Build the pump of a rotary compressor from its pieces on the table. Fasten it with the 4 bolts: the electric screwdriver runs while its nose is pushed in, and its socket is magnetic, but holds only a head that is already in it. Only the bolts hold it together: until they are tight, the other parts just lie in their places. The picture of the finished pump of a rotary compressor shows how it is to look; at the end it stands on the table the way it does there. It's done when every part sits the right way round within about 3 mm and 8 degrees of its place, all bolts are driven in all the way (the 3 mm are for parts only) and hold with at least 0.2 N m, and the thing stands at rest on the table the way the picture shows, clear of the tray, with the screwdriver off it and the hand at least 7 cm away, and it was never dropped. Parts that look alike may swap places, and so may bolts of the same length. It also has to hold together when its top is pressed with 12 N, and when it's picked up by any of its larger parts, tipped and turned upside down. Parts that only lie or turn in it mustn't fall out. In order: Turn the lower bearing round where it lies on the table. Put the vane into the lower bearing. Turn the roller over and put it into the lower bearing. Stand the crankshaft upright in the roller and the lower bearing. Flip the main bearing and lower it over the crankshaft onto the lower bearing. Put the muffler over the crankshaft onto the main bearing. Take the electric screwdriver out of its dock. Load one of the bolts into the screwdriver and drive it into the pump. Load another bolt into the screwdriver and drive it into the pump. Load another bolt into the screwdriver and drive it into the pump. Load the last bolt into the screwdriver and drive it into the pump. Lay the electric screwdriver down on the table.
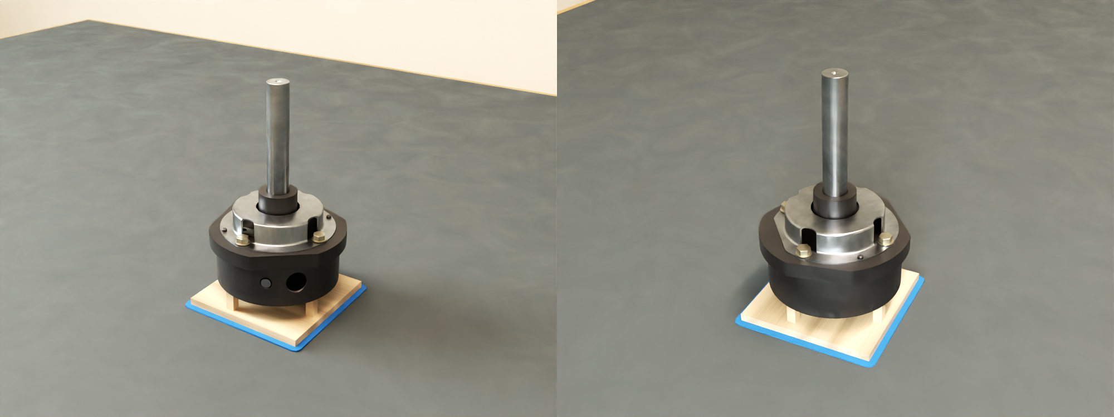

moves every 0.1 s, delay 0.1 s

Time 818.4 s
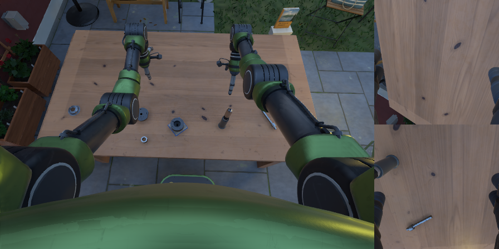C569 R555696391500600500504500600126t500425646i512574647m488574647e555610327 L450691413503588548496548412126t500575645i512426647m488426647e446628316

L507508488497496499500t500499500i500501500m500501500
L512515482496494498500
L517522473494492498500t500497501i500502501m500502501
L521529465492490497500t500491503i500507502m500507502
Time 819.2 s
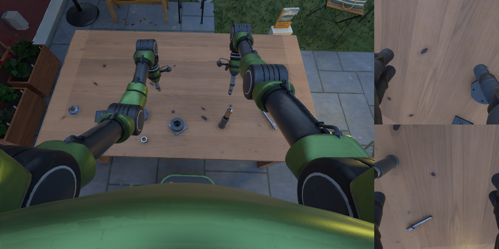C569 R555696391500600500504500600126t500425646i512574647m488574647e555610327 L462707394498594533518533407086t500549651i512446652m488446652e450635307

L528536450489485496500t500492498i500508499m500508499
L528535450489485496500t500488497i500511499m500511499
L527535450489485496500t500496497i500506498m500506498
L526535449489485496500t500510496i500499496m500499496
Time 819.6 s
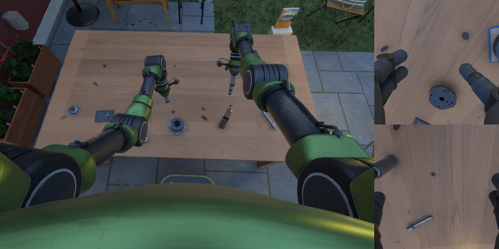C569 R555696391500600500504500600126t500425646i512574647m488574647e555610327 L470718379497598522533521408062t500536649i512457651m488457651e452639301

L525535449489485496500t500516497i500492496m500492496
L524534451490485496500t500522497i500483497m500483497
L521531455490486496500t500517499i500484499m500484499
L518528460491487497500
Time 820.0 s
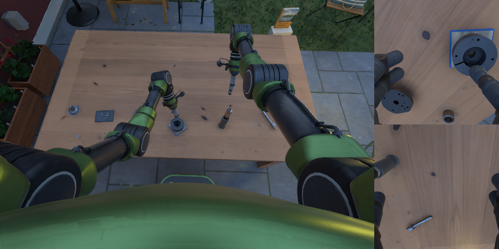C569 R555696391500600500504500600126t500425646i512574647m488574647e555610327 L479730362499600509550509414088t500553646i512448647m488448647e453642295

L513521469493489498500
L509516477495492498500
L505509486497495499500
hold
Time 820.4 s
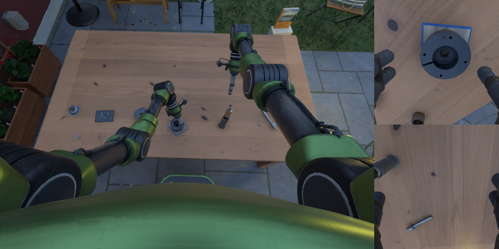C569 R555696391500600500504500600126t500425646i512574647m488574647e555609327 L483738352500600500560500420103t500561646i512441647m488441647e453644291

L501501496
L500500498
hold
hold
hold
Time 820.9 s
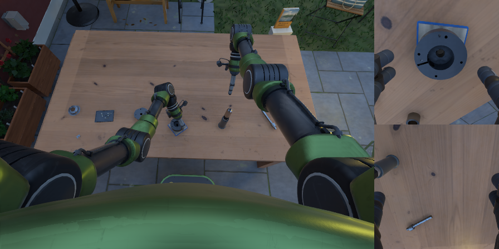C569 R555696391500600500504500600126t500425646i512574647m488574647e555609327 L484738351500600500561500421103t500561646i512441647m488441647e454644290

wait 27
L500500498
L500503497
L501509496500500499500
L502516495
L502521495
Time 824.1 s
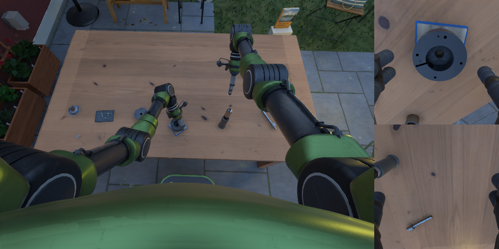C569 R555696391500600500504500600126t500425646i512574647m488574647e555609327 L484740351501600500561499421103t500561646i512441647m488441647e454644291

L501522496t500499500
L500520497
L500514498
L500509497
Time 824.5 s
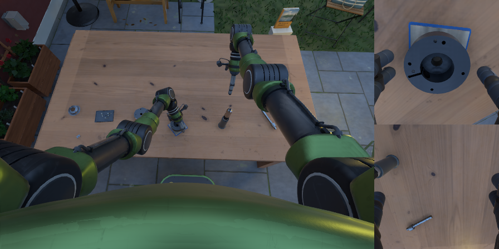C569 R555696391500600500504500600126t500425646i512574647m488574647e555609327 L484748350501600500561499421102t500560646i512441647m488441647e456641297

L500504497
hold
hold
hold
hold
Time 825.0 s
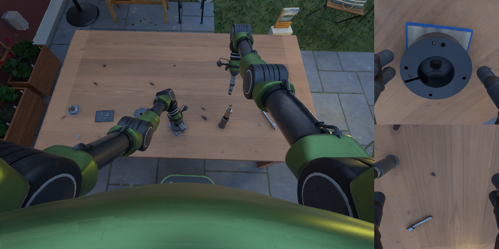C569 R555696391500600500504500600126t500425646i512574647m488574647e555609327 L484750350501600500561499421102t500560646i512441647m488441647e456640299

Lt500499500i500501500m500501500
Lt500496500i500504500m500504500
Lt500496500
Lt500495500i500504500m500504500
Lt500498500i500501500m500501500
Lt500490501i500508501m500508501
Lt500480500i500515501m500515501
Lt500478499i500518500m500518500
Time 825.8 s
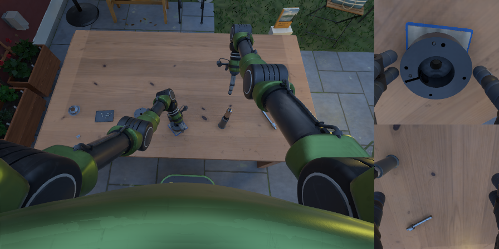C569 R555696391500600500504500600126t500425646i512574647m488574647e555609327 L484750350501600500561499421091t500554646i512446647m488446647e456640299

Lt500507499i500496499m500496499
Lt500510499i500493499m500493499
Lt500511499i500492499m500492499
Lt500505499i500496499m500496499
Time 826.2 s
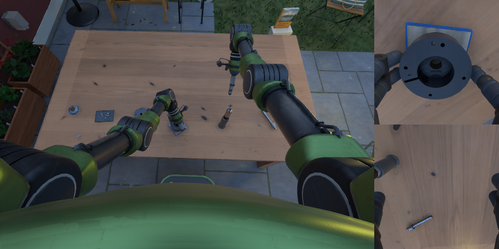C569 R555696391500600500504500600126t500425646i512574647m488574647e555609327 L484750350501600500561499421087t500553646i512448647m488449647e456640299

Lt500498500i500501500m500501500
Lt500494500i500505500m500505500
Lt500494500i500506500m500506500
Lt500494500i500505500m500505500
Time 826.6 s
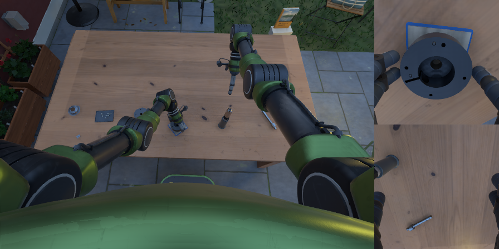C569 R555696391500600500504500600126t500425646i512574647m488574647e555609327 L484750350501600500561499421084t500551645i512450646m488450646e456640299

Lt500497500i500502500m500502500
Lt500490500i500507500m500507500
Lt500483499i500513500m500513500
Lt500474497i500520499m500520499
L499499499t500468493i500525497m500525497
hold
Lt500467492i500527496m500527496
Lt500467493
hold
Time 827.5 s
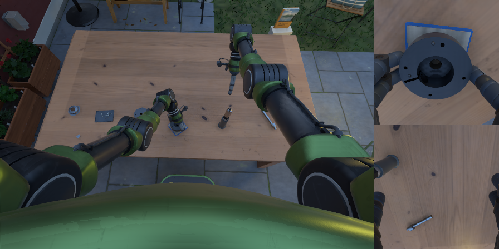C569 R555696391500600500504500600126t500425646i512574647m488574647e554609327 L484750350501600500561499421074t500545645i512454646m488454647e456640299

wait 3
L499498499
L499497499
L499495499500499500500
L499493500500497500500
L499492500500494500500
L499491500500489500500
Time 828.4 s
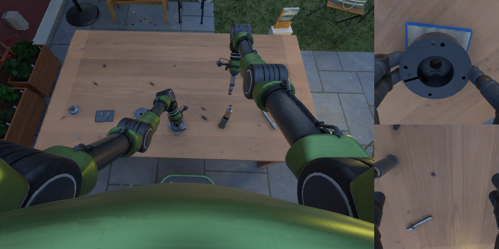C569 R555696391500600500504500600126t500425646i512574647m488574647e555610327 L484749349501600500562499422074t500545645i512454647m488454647e455641296

L499492500501484500500
L500492499501480500500
L500494499500479500500
L500495500500478500500
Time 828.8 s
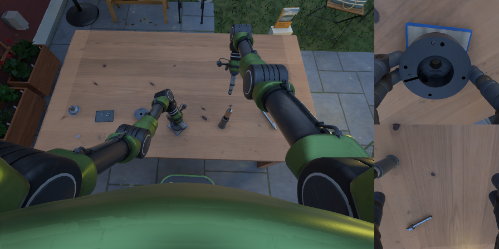C569 R555696391500600500504500600126t500425646i512574647m488574647e555610327 L484748349501600500575500434073t500545645i512454647m488454647e453644290

L500496500500478500500
L500497499501478499500
L500497499501478499500
L500497499501478500500
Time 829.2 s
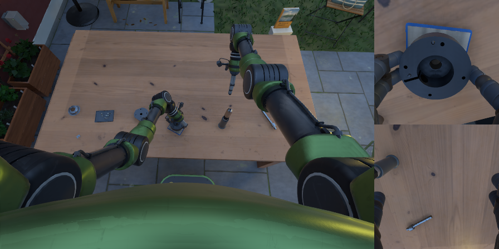C569 R555696391500600500504500600126t500425646i512574647m488574647e555609327 L485747350501600500590499455073t500545645i512454647m488454647e451647285

L500497499500478500500
L500497498500478500500
L501497499501478500500
L500497499501478500500
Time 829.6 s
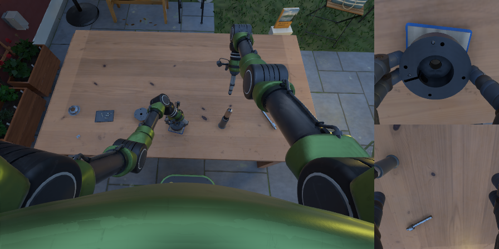C569 R555696391500600500504500600126t500425646i512574647m488574647e555610327 L485747350501600500597499477073t500545645i512454647m488454647e450648281

L500497499501478500500
L500497499500478500500
L500497499500478500500
L500497499501478500500
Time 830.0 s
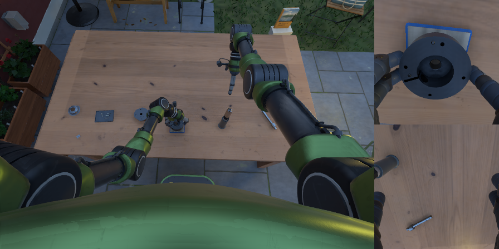C569 R555696391500600500504500600126t500425646i512574647m488574647e555609327 L485747350500600500600500506073t500545645i512454647m488454647e449650274

L500497499501478500500
L500496499501478500500
L500497499500478500500
L500497499501477500500
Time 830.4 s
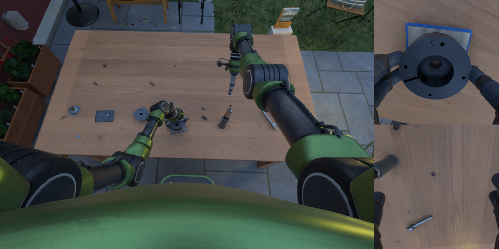C569 R555696391500600500504500600126t500425646i512574647m488574647e555609327 L485747350500600500596500528073t500545645i512454647m488454647e449651271

L500497499501478500500
L500497499501478500500
L500497499500478500500
L500497498500478500500
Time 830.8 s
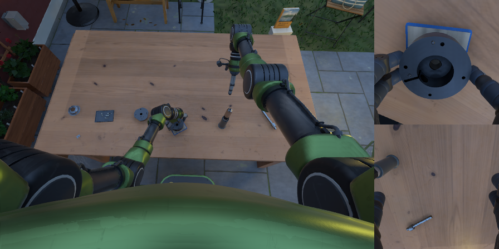C569 R555696391500600500504500600126t500425646i512574647m488574647e555609327 L485747350500600500584500555073t500545645i512454647m488454647e448652266

L500496499500478500500
L500496499501478500500
L500497499501479500500
L500499500501482500500
